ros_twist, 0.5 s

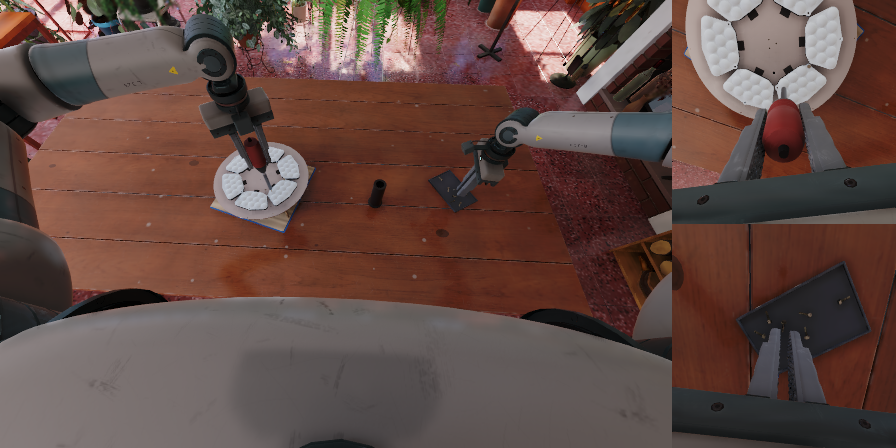R 577 -391 42, 0 2 -100, 99 -10 -1, 10. L 522 221 225, 0 0 -100, 49 -87 0, 37. Base. Camera 118 2 707, 43 2 -90, 5 -100 0

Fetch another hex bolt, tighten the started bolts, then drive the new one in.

right_twist: {linear: {x: -0.001, y: -0.001, z: -0.009}, angular: {x: -0.01, y: 0.00, z: 0.01}}
right_gripper: {position: 0.010}
left_twist: {linear: {x: 0.000, y: 0.000, z: 0.000}, angular: {x: 0.00, y: 0.00, z: 0.00}}
left_gripper: {position: 0.000}
cmd_vel: {linear: {x: 0.000, y: 0.000}, angular: {z: 0.000}}
